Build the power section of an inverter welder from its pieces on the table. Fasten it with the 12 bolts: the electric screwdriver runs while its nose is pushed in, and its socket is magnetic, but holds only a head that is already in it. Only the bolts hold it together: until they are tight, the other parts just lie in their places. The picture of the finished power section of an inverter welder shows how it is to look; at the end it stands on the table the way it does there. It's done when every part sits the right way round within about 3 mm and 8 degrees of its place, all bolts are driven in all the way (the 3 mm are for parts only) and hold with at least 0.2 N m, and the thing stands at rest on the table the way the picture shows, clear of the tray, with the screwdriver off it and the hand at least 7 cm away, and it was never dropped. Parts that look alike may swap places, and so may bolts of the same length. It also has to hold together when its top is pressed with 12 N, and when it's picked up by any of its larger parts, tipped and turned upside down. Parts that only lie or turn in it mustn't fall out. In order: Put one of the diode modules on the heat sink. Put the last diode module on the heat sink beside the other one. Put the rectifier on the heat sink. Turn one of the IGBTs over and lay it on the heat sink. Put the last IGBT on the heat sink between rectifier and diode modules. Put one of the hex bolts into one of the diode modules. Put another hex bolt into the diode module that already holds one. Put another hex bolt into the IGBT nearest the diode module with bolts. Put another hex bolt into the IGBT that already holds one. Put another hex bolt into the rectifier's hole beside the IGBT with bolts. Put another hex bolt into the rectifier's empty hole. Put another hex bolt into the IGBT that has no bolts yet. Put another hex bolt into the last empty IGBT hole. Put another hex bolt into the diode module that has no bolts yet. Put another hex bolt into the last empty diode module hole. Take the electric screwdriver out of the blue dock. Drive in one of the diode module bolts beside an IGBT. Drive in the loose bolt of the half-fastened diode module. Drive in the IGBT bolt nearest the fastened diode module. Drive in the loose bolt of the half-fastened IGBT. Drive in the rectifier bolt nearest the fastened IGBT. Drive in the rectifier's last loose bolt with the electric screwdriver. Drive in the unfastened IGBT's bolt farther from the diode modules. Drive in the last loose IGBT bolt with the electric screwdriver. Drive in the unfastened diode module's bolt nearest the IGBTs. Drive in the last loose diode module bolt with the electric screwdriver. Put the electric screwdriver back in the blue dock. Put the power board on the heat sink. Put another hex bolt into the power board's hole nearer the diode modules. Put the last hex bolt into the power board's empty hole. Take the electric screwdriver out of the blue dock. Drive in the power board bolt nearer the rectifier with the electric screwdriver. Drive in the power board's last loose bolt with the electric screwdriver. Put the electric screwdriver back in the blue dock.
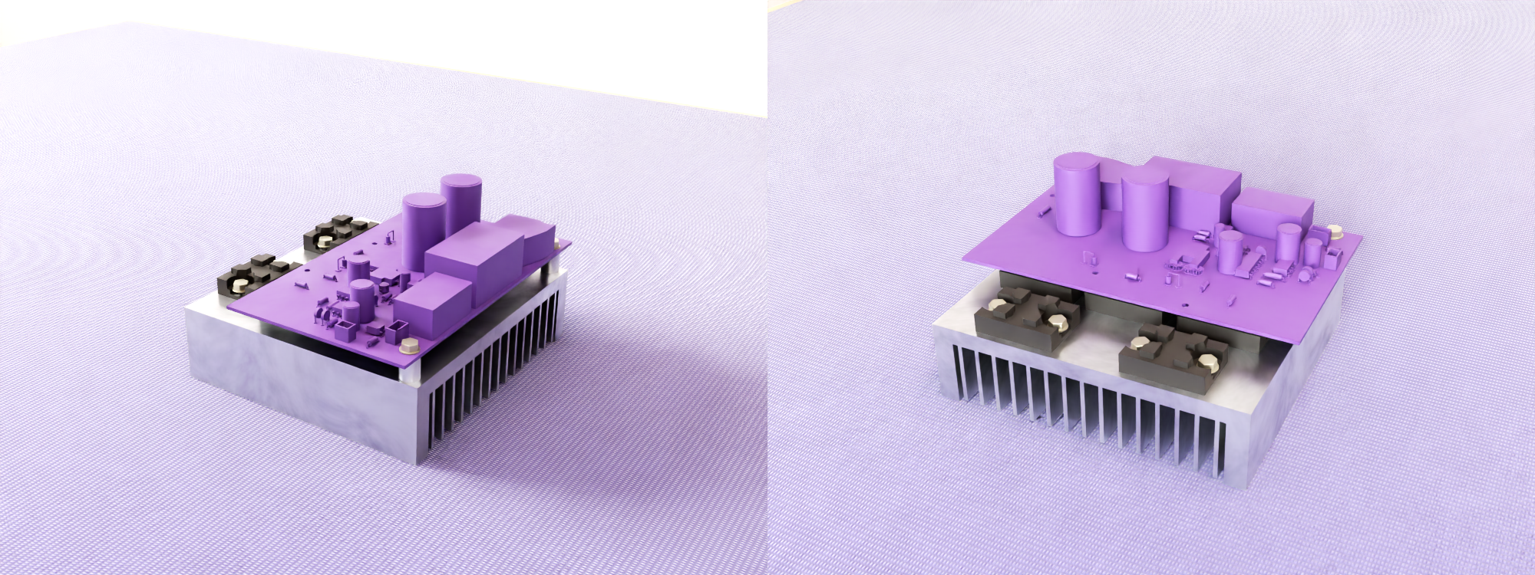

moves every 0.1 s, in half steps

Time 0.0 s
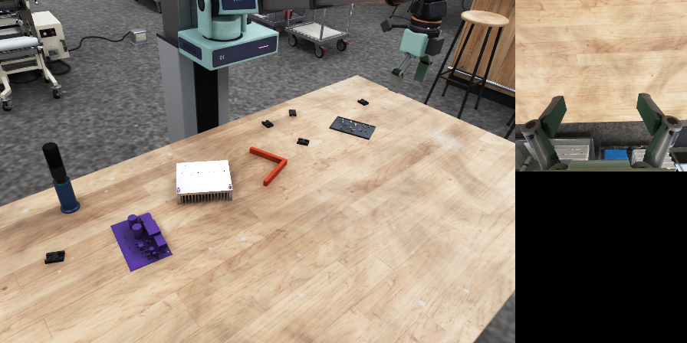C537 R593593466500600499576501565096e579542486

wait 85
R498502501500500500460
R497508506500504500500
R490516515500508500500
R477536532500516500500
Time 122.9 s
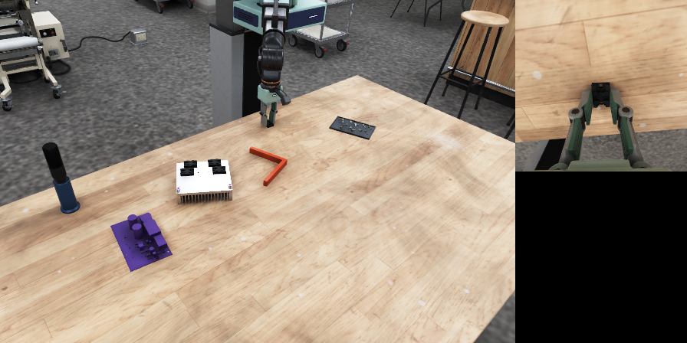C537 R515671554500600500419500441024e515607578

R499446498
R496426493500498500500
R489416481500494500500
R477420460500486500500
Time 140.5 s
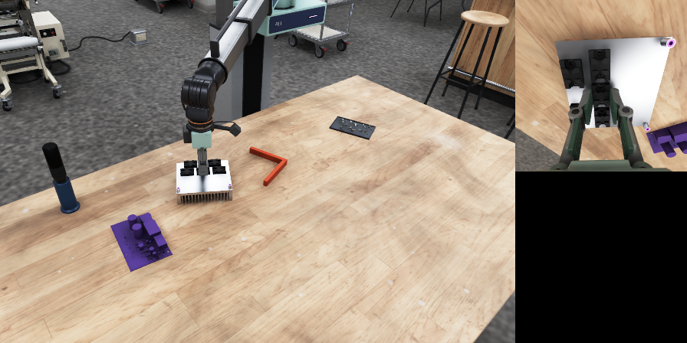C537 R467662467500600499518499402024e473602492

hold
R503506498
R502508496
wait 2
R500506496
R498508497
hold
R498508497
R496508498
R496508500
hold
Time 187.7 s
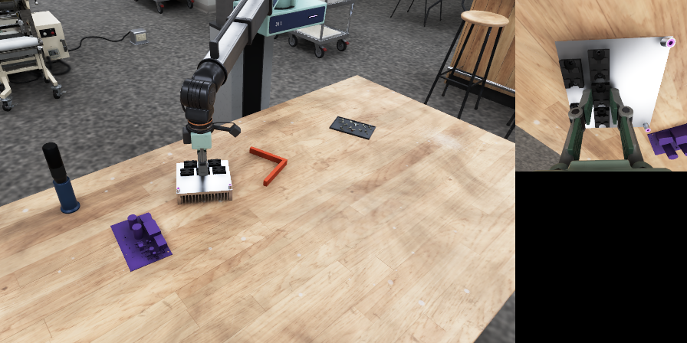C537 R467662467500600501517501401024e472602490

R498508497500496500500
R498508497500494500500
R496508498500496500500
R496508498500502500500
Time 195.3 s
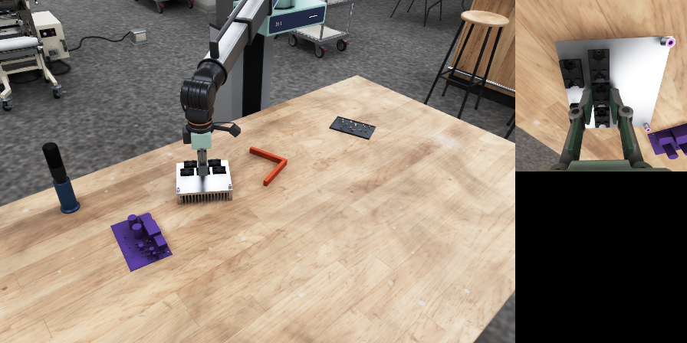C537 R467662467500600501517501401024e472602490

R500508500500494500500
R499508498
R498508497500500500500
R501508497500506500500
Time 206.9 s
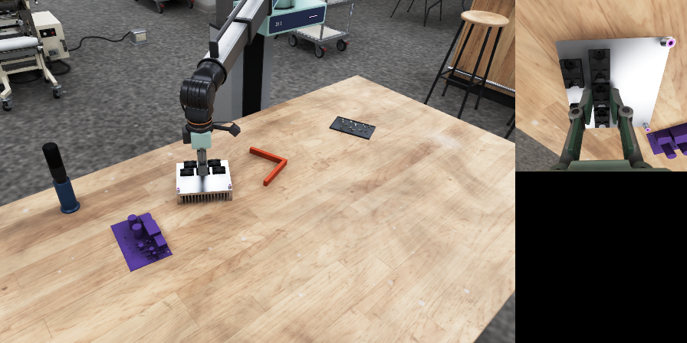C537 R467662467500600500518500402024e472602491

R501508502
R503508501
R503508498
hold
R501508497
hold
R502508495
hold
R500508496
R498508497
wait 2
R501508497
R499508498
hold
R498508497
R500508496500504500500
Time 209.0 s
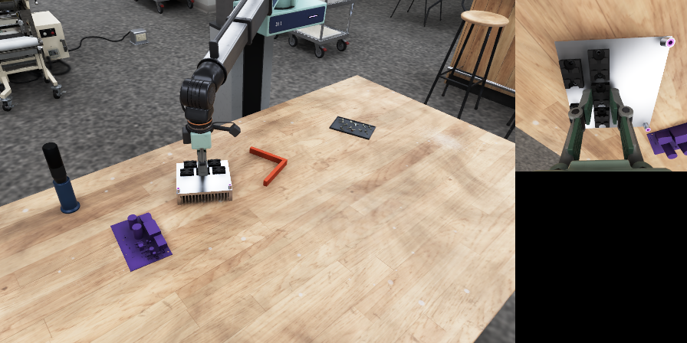C537 R467662467500600500518500402024e472602490

R498508497500498500500
R501508497500504500500
R499508498500506500500
R498508497500502500500
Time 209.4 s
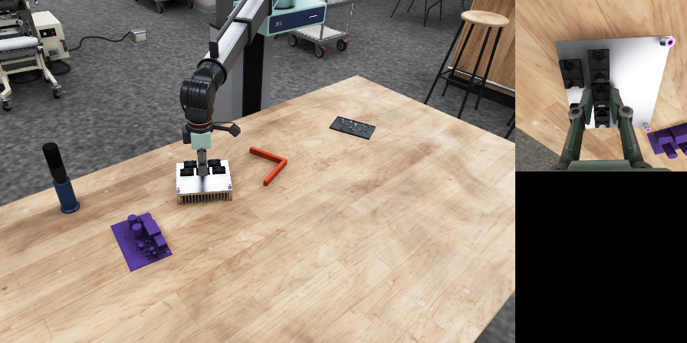C537 R467662467500600500517500401024e472602490

R498508497500496500500
R498508497500494500500
R496508498500496500500
R497508499500502500500
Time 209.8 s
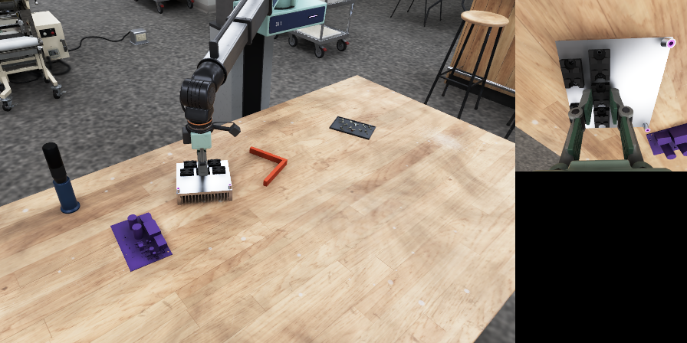C537 R467662467500600500519500402024e472602490

R499508498500506500500
R498508497500504500500
R497508499500498500500
R497508499500494500500
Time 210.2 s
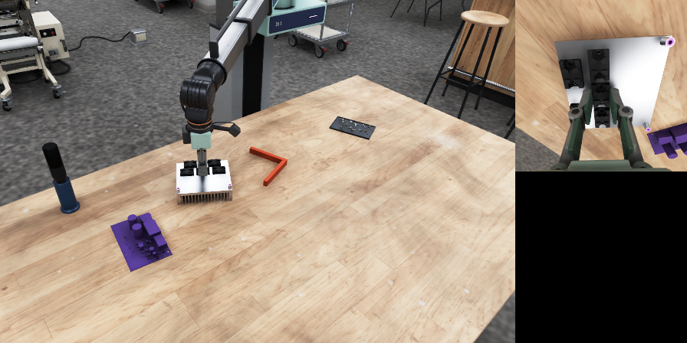C537 R467662467500600500517500401024e472602490

R498508501
R500508500500500500500
R499508498500506500500
hold
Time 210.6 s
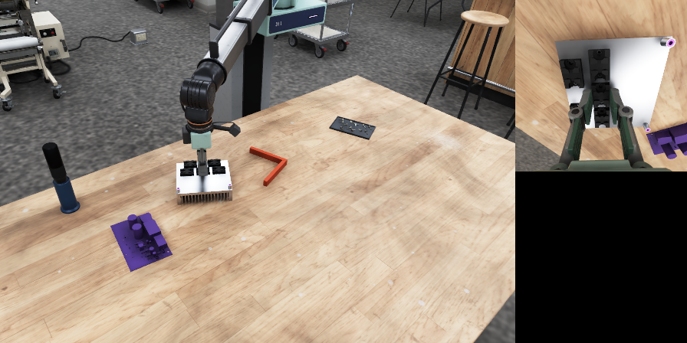C537 R467662467500600500517500402024e472602491

R501508497500500500500
R502508499500494500500
R499508498
R498508497500498500500
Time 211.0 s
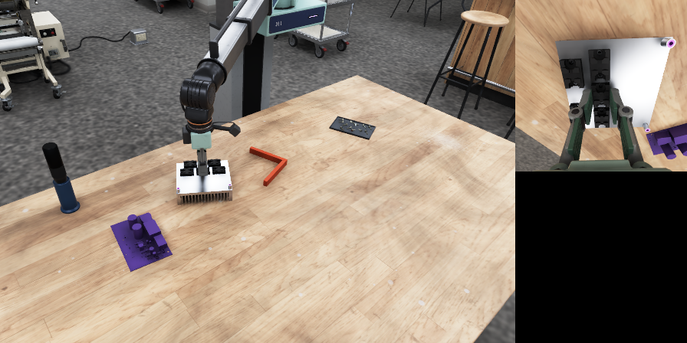C537 R467662467500600500519500402024e472602491

R500508496500504500500
R500508496500506500500
R498508497500502500500
R496508498500496500500
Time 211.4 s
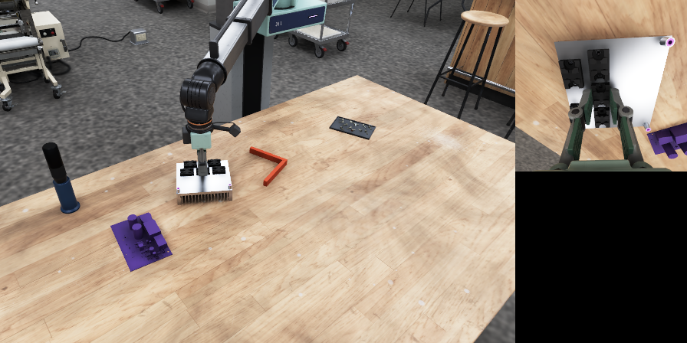C537 R467662467500600500517500401024e472602490

R496508498500494500500
R496508498500498500500
R497508499500504500500
hold
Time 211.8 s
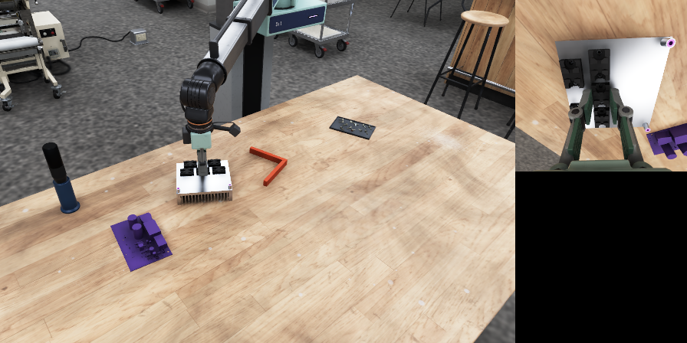C537 R467662467500600500518500402024e472602490

R496508500500502500500
R498508501500496500500
R498508501500494500500
R499508503500496500500
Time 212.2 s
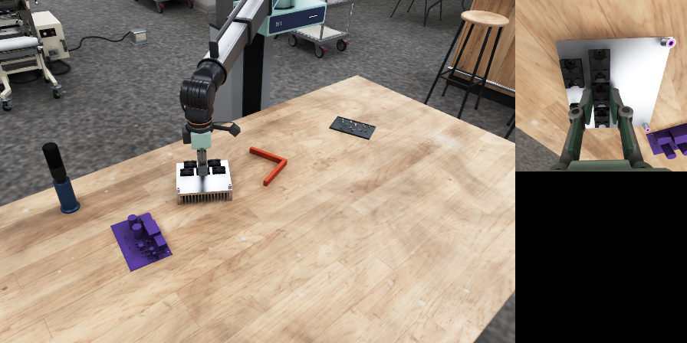C537 R467662467500600500519500402024e472602491

R498508501500502500500
R500506500500506500500
R499508503
R499508503500498500500
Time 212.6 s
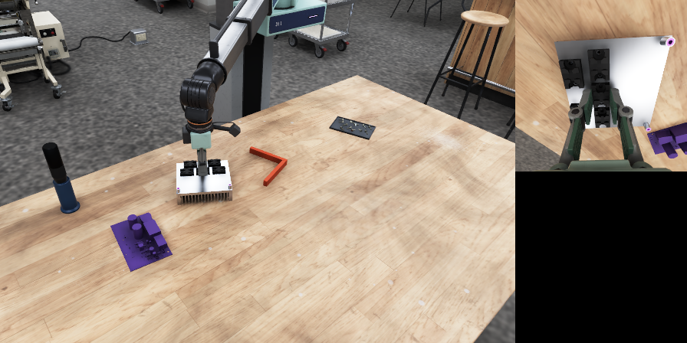C537 R467662467500600500517500401024e472602491

R502508499500494500500
hold
R501508497500500500500
R501508497500506500500
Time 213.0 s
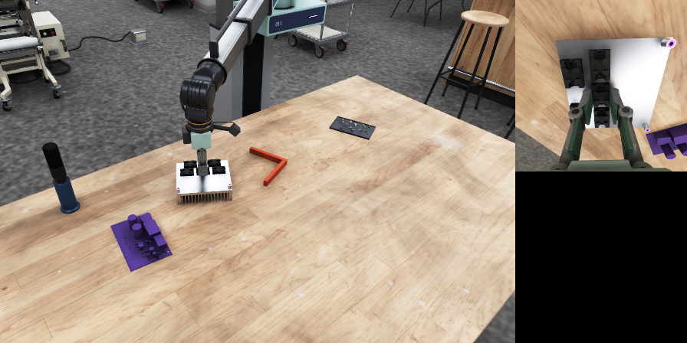C537 R467662467500600500519500402024e472602491

R500506496
R500508496500500500500
R500508496500494500500
hold
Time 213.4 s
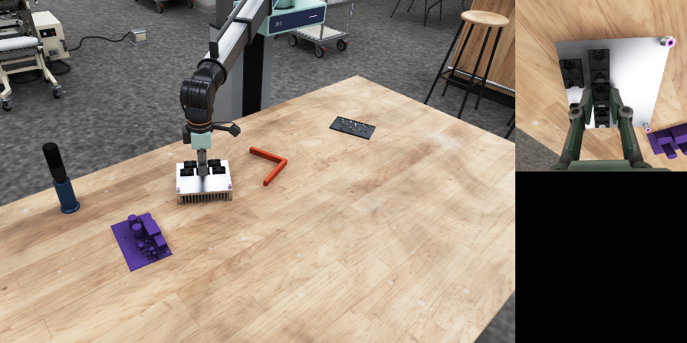C537 R467662467500600500518500402024e472602490

R497508495500498500500
R497508495500504500500
R497508495500506500500
R497508495500502500500
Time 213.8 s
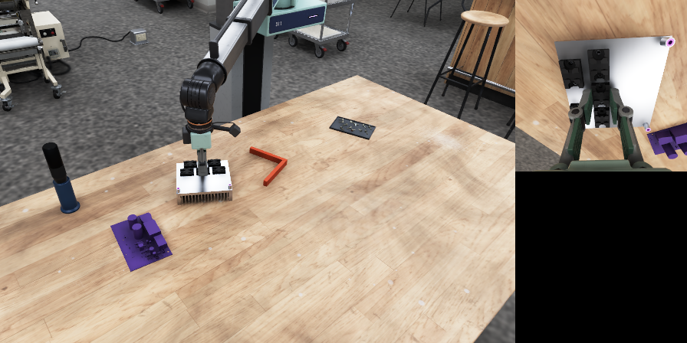C537 R467662467500600500517500401024e472602490

R498508492500496500500
R497508490500494500500
R494508494498496501500
R495508498498502501500
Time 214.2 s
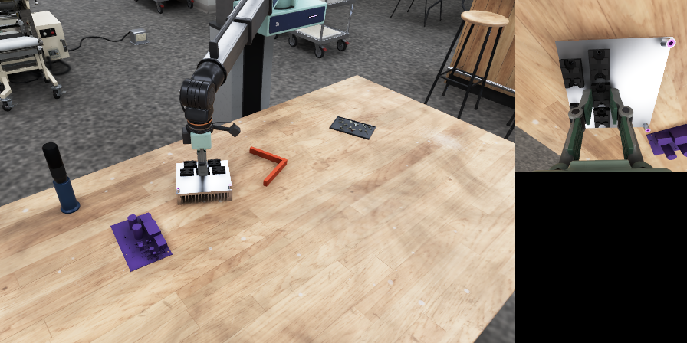C537 R467662467500600501518501402024e472602490

R496508500498504501500
R497508502498506501500
R498508504500506500500
R500508504
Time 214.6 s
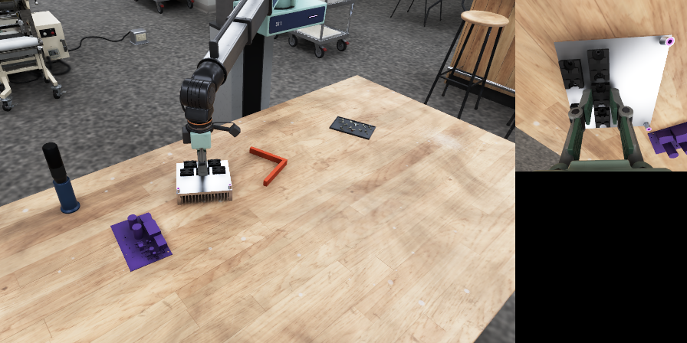C537 R467662467500600500516500401024e472602491

R500508504500502500500
R502508503500500500500
R500508500500498500500
R499508498
R497508499
R501508502500498500500
R503508501500494500500
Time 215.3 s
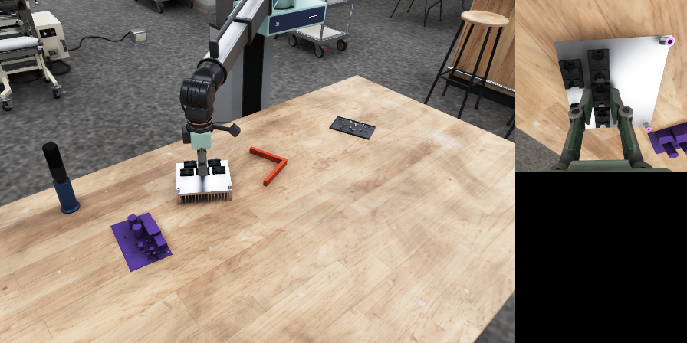C537 R467662467500600500516500401024e472602491

R503508498500492500500
hold
R501506497500502500500
R502508496500506500500
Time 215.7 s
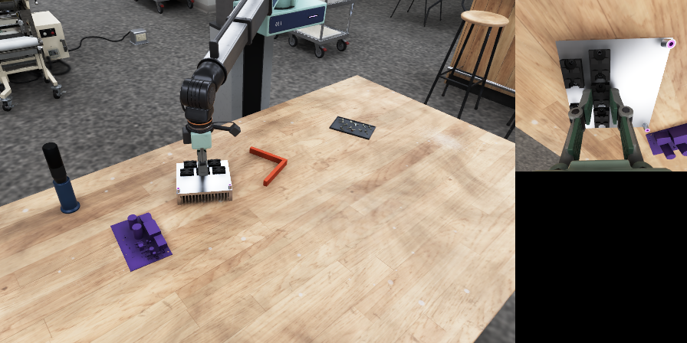C537 R467662467500600500519500402024e472602491

hold
R504508495500498500500
R504508495500494500500
hold
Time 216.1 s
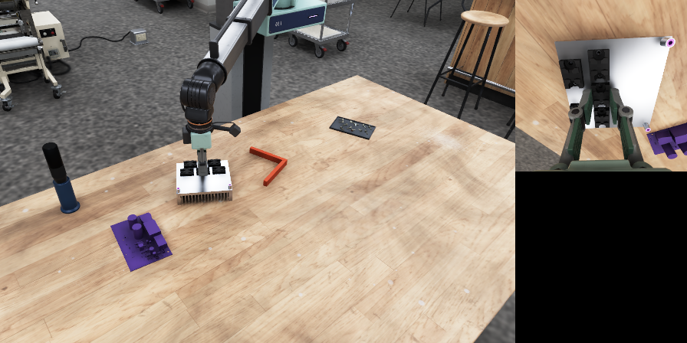C537 R467662467500600500517500402024e472602490

R505508493500500500500
R505508493500504500500
hold
R505508493500500500500
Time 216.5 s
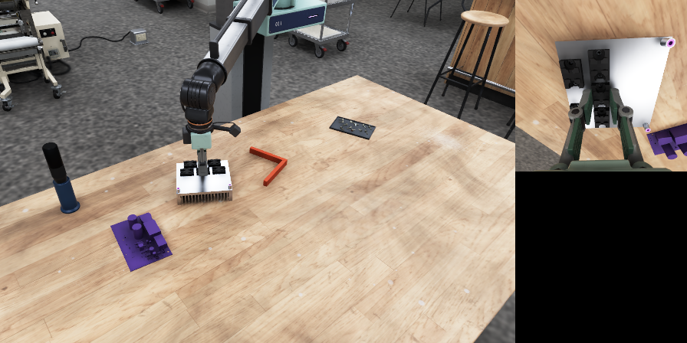C537 R467662467500600501517501402024e472602490

R505508493497496499500
R506508490497494499500
R507508492497498499500
R507508492499504498500
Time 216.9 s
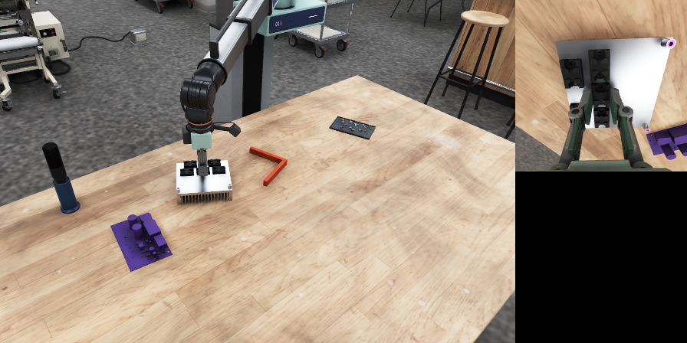C537 R467662467500600501519501402024e472602490

R507508492499506498500
R504508495
R503508498497504499500
R502508499
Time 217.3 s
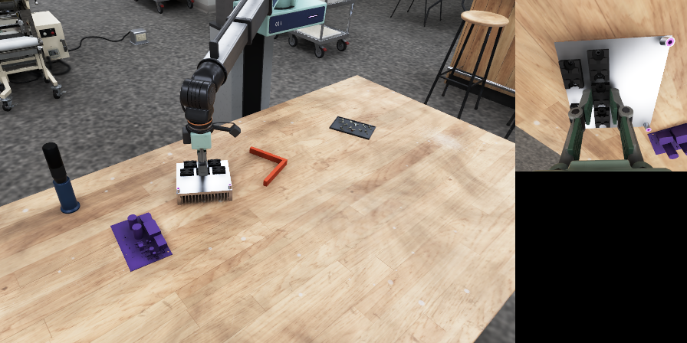C537 R467662467500600501516500401024e472602490

R501508502500498500500
R499508503500496500500
R498508505
R498508505500496500500
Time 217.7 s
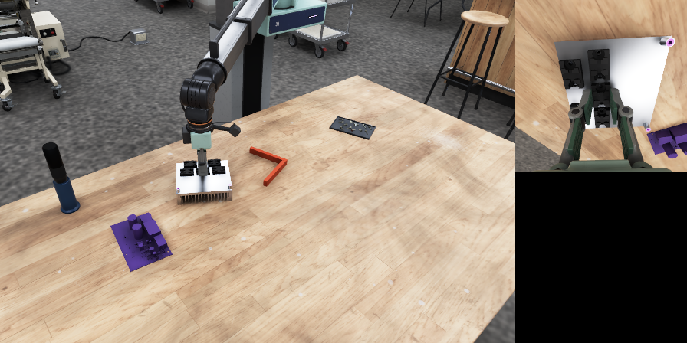C537 R467662467500600500517500402024e472602491

hold
R497508502
R498508504500494500500
R499508503500492500500
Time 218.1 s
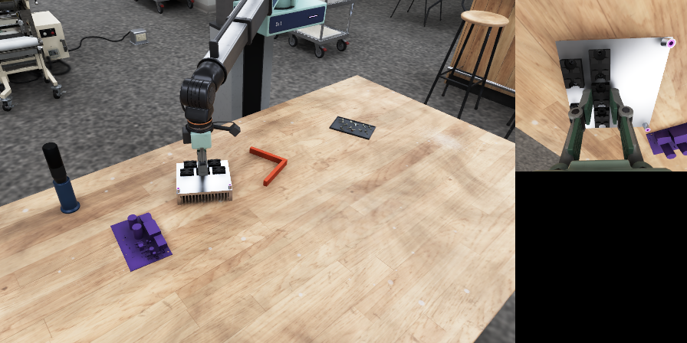C537 R467662467500600499519499402024e472602491

R499508503500490500500
R501508502502496499500
hold
R498506501
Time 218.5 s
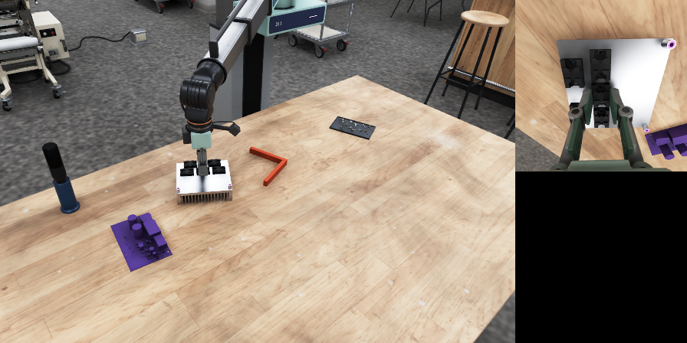C537 R467662467500600500520500402024e472602491

R500508500
hold
R499508498
R497508499500498500500
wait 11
R497506499
R497504499
R498500501
R498498501
R498496501
hold
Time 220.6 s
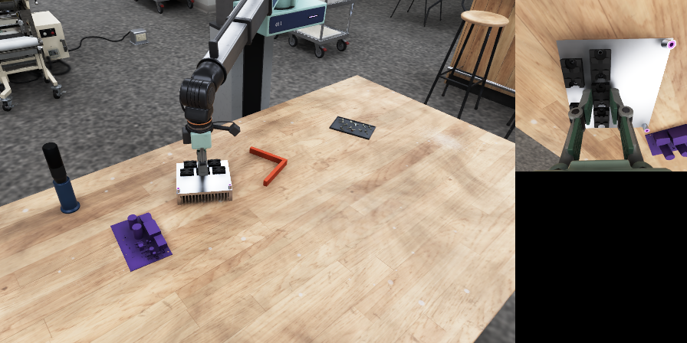C537 R467662467501600500520500402024e472602491

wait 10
R498496501
hold
hold
hold
R498494501499500503500
R498492501498502501500
R497494502497502502500
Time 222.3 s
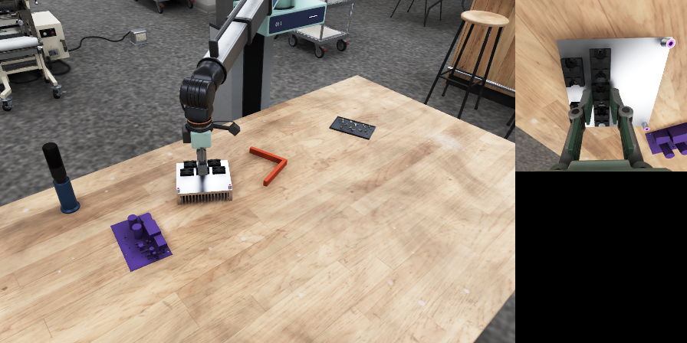C537 R467661467500600499520499402024e472601491

R498500501
R500508500
R500510500
R500512500
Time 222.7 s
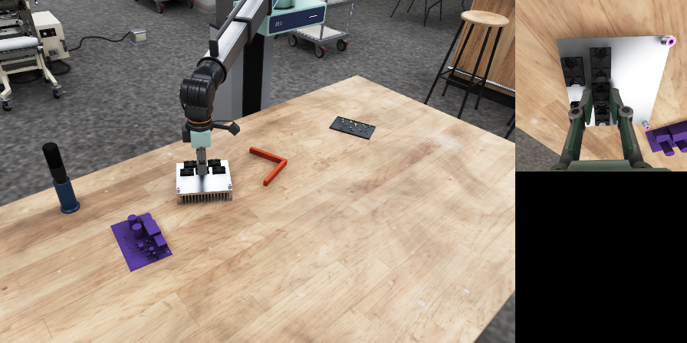C537 R467661467500600498519498402024e472601492

hold
R500500500
hold
hold
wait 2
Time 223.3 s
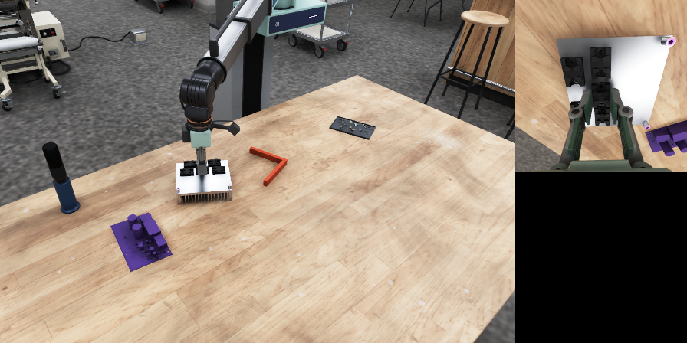C537 R467661467500600498519498402024e472601492

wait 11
R499496498
R500494500
R500490500
hold
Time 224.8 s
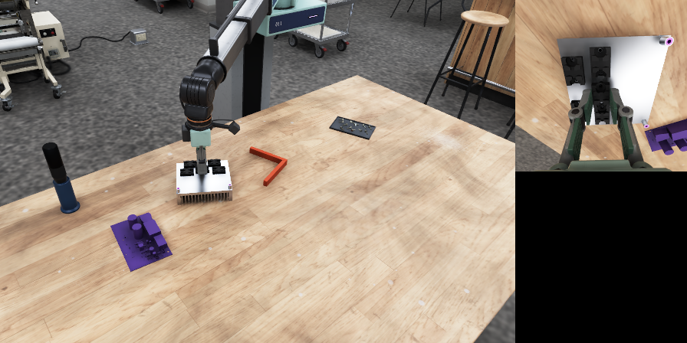C537 R467660467500600498519498402024e472600492

R500494500
hold
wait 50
R503502501
R504506500500502500500
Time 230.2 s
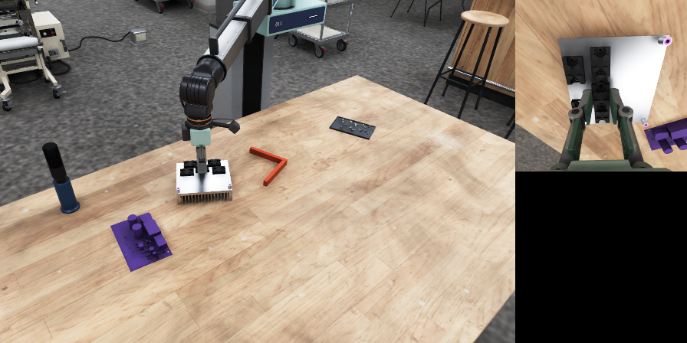C537 R467660467500600498519498402024e472600492

R504510500
R502514499
R500516500
R500516500
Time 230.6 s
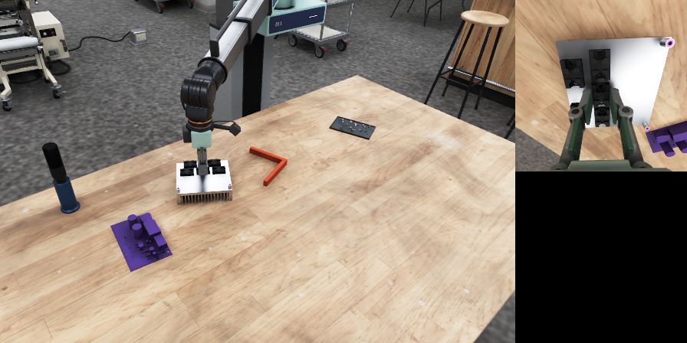C537 R467661467500600498518498402024e472602492

R500514500
hold
R500502500
hold
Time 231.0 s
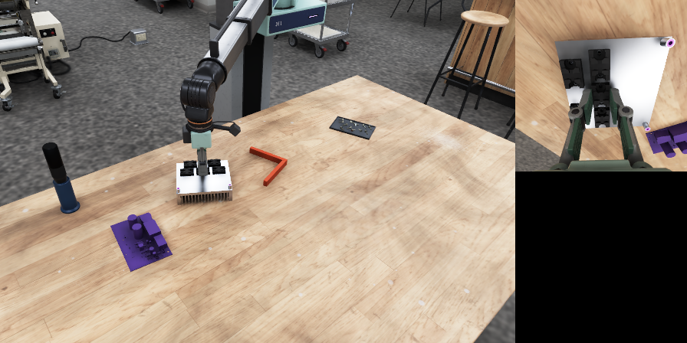C537 R467662467500600498518498402024e472602492

hold
hold
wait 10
R500500500500500500515
R500500500500500500506
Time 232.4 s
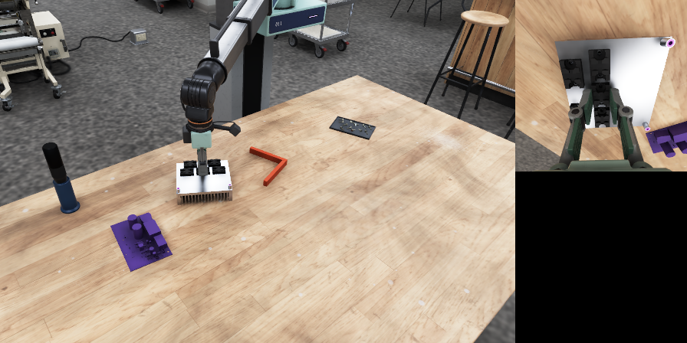C537 R467662467500600498518498402026e472602492

R499498498
hold
hold
R500498500
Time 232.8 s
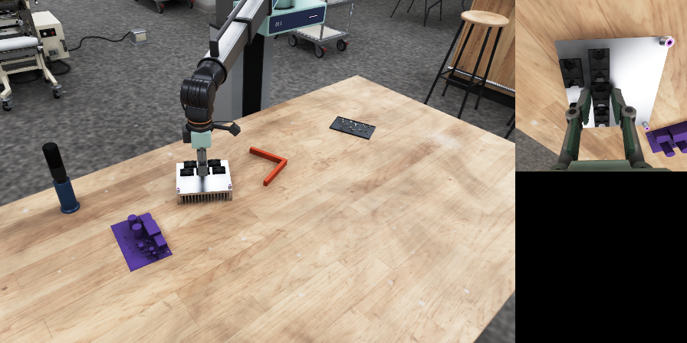C537 R467661467500600498518498402030e472601492

hold
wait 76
R500498500
R500494500
R500488500
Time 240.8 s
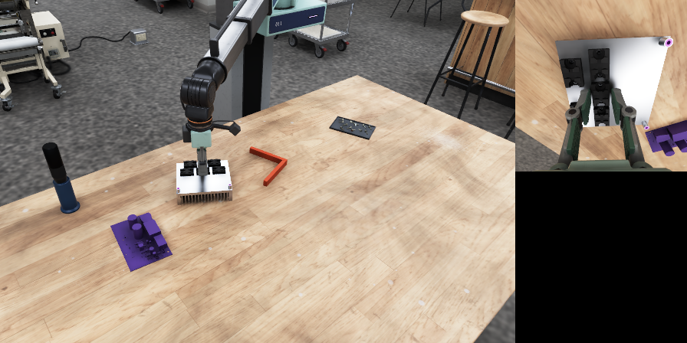C537 R467661467500600498518498402030e472601492

R500486500
R500486500
R500486500
R501486502
